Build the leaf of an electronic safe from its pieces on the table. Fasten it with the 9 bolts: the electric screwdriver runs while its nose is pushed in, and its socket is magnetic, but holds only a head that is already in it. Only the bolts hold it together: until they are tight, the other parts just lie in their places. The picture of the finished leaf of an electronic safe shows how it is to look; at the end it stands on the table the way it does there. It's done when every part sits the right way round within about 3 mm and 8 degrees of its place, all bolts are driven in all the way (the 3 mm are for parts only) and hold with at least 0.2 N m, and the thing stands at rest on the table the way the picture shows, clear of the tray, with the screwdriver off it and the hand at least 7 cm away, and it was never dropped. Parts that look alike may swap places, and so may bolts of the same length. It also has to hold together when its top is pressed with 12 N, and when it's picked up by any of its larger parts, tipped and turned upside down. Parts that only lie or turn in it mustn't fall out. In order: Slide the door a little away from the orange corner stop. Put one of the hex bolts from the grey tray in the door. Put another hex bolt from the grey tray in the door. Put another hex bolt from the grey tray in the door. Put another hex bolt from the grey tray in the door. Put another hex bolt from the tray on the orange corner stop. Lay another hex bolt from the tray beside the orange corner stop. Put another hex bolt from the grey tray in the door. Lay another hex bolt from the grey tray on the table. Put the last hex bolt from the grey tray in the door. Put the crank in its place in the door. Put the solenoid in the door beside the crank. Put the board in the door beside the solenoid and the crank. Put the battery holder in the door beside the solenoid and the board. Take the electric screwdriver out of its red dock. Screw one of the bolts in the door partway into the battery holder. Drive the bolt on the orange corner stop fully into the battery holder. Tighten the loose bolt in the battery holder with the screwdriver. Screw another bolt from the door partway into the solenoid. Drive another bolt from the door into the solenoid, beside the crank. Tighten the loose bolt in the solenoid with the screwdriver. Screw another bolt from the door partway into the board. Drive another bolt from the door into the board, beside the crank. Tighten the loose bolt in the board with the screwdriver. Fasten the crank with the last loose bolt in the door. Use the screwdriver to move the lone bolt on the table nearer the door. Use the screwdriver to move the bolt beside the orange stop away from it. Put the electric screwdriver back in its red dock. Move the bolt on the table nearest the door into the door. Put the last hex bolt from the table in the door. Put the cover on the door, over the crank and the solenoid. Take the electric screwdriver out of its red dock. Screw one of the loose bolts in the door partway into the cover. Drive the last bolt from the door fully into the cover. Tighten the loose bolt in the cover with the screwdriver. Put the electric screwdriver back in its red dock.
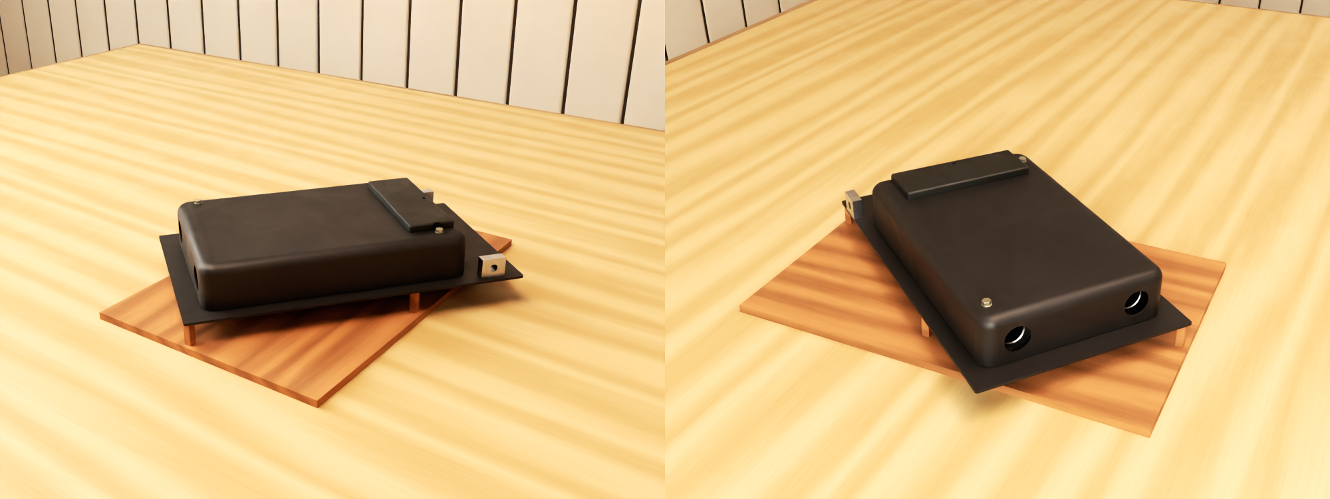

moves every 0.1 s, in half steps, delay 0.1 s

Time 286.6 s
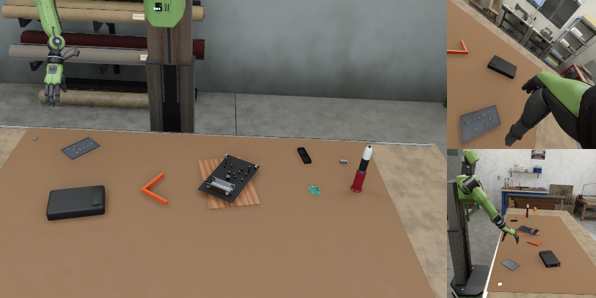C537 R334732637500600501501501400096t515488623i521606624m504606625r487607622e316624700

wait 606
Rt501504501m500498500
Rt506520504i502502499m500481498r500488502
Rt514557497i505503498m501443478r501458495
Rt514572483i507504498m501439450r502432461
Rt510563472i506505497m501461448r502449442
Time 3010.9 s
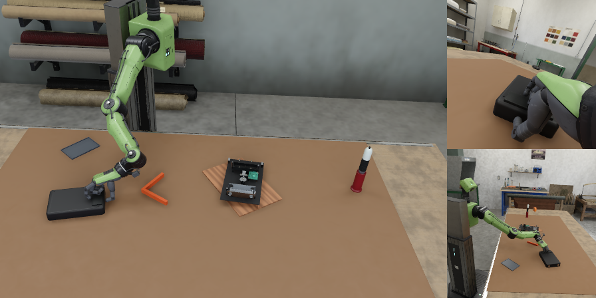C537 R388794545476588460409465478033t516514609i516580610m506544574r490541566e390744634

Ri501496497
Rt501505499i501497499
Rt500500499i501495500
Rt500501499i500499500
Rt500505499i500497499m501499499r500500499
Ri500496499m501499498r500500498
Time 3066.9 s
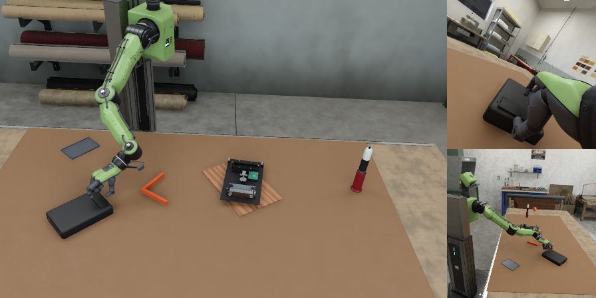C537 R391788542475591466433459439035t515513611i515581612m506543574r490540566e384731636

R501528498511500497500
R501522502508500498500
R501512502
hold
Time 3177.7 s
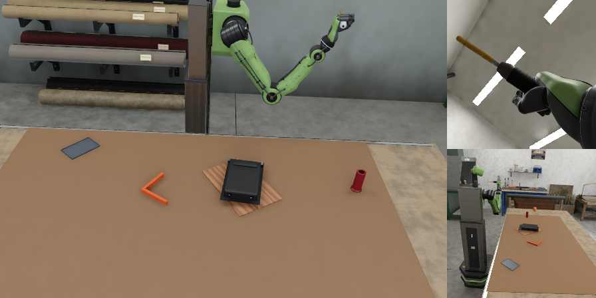C537 R648654697593466490467407513000t535563603i519537568m505536568r491533563e566751696

R497490482492504505500 B500500430
Ri502508491 B500500436
R501498507503500499500 B500500447
R507504520506498496500r499507490 B500500462
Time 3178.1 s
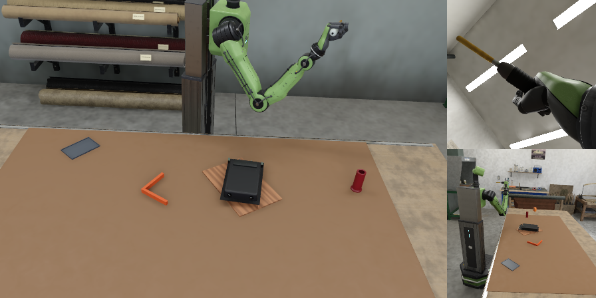C537 R632653665590467472474407525000t535563603i520537568m506536568r491533563e550749676

R514508531510496495500 B500500480
R520508534515494494500
R524504531515494494500
R520500521512496495500i501508491
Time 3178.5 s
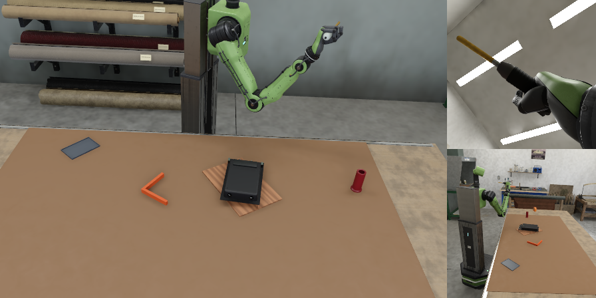C537 R627654660587465465471407521000t535563603i520537568m506536568r490533563e548751682

R511498512
Rm499510490
hold
hold
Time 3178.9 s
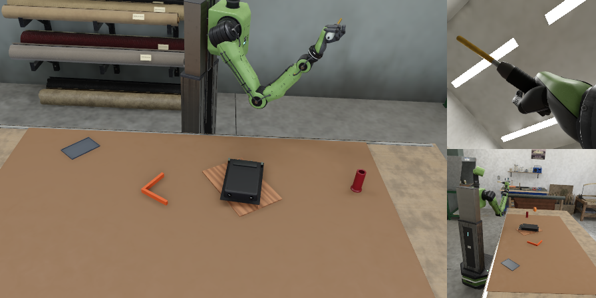C537 R630655663587465465469406515000t535563603i520537568m506536568r490533563e552751688

hold
R501498503
Rr500508490
R500498500
E499504
E494524
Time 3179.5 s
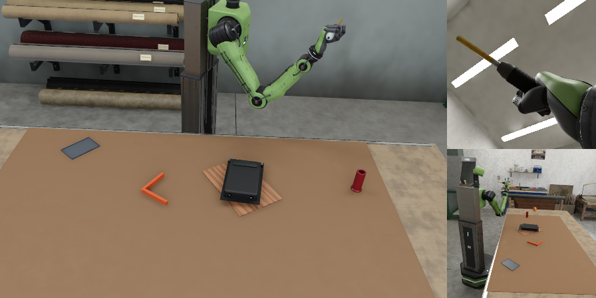C537 R630655663587465466469406516000t535563603i520537568m505536568r491533563e552751688

Rm500509490 E487555
E480585
E477600
Rm501510490 E479592
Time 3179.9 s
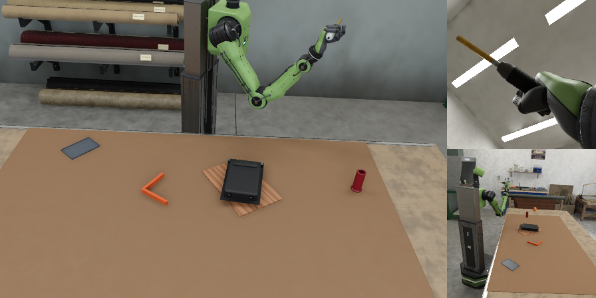C537 R630655663587465466469406516000t535563603i520537568m505536568r491533563e551751688

E486563
hold
hold
Ri500508491
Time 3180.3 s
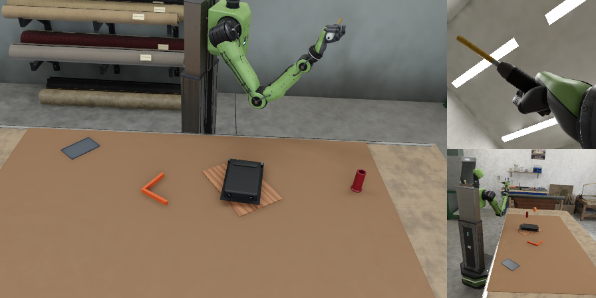C537 R630655663587465466469406516000t535563603i520537568m506536568r491533563e551751688

hold
Rm500510490
hold
Ri501508491
Rm499510490
hold
hold
hold
hold
Rr499507490
hold
hold
Ri502508491
hold
Rm501510490
hold
hold
Ri501508491
hold
hold
hold
hold
Rm499510490
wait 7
Rm500510490
hold
hold
hold
hold
hold
hold
R502494502i500508491m501510490
R509472498
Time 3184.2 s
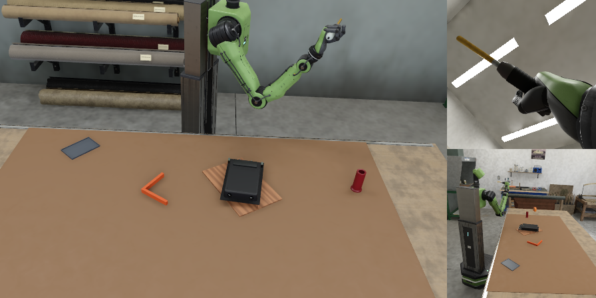C537 R630655663587465466469406516000t535563603i520537568m505536568r491533563e551751688

R518446493500502502500
R524420491i501508491r500508491
R524406491
R522396492502500500500
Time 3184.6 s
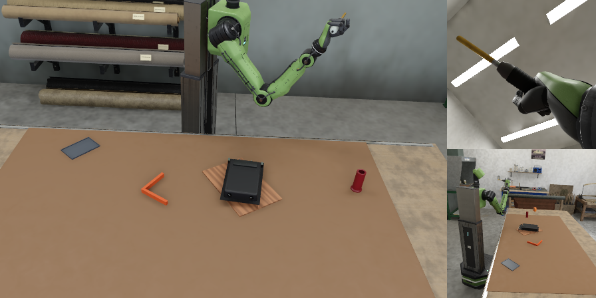C537 R633645661587465465469406516000t535563603i519537568m506536568r491533563e558744685

R519392496m500510490
R514390503
R509390508
R498390508
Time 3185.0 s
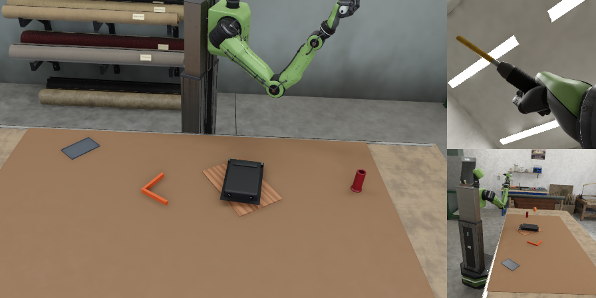C537 R637624660587465465469406516000t535563603i520537568m506536568r491533563e571728681

R491392502500502502500m499510491
R488404489498510508500
R489428475497518516500r499507490
R495476464494524519500
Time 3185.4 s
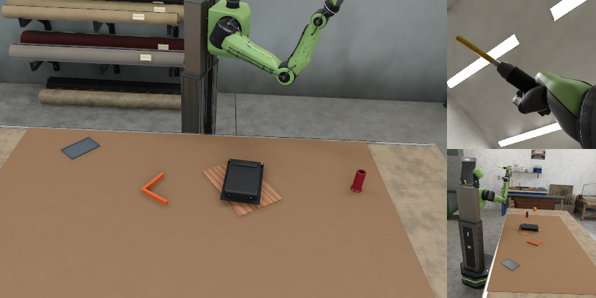C537 R637602660587467463471406518000t535563603i520537568m505537568r491533563e579711678

R503522456491528523500i502508491
R510560449491530525500m500509490
R512578449489528524500
R511588455489526524500
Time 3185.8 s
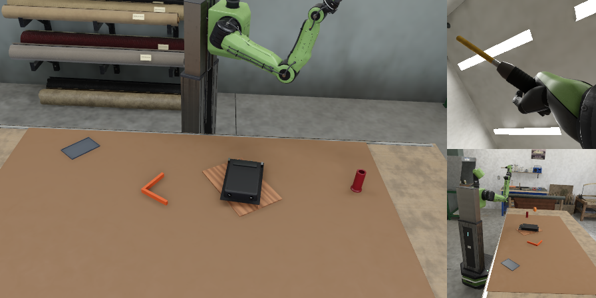C537 R637604651582477448490404527000t535563603i520537568m505537568r491533563e577709673

R510590461488526526500
R506592462487524526500i501508491
R500596461487524526500
R498596459485524525500
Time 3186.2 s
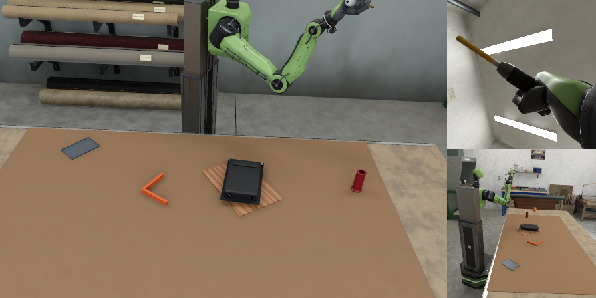C537 R639624642575485435513408536000t535563603i520537568m505536568r491533563e570720670

R498594459485522525500
R497596465484522527500
R492596472484520529500
R485594474482520529500
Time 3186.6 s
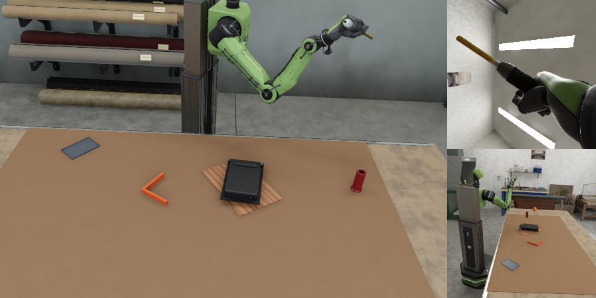C537 R639645634566490425536417543000t535563603i520537568m505536568r491533563e560732666

R481592476482518529500
R480592480482516529500
R481590484480516529500
R480590488480514529500
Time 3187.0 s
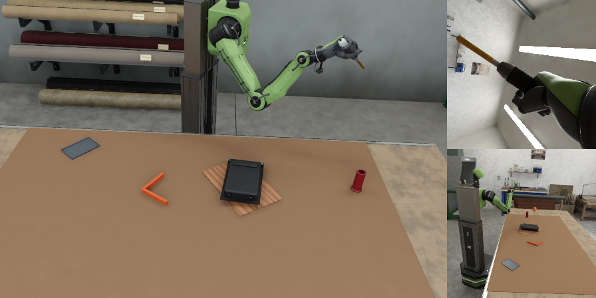C537 R635665628557491418557433547000t535563603i520537568m505536568r491533563e548742664

R480588490480514529500
R479586494479512530500
R478584498477512530500m501510491
R474580499477510530500
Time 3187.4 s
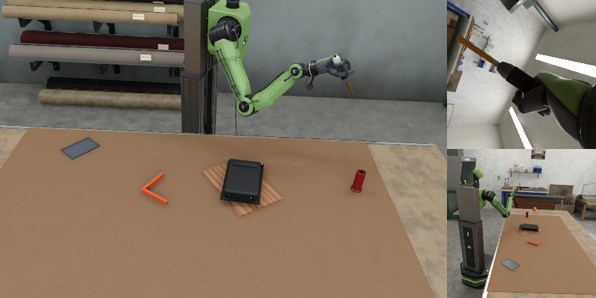C537 R630684626551489415574454550000t535563603i520537568m505536568r491533563e535749664

R467578499477508530500
R465576501477508530500
R465574503477506530500
R462570505477506530500m499510491
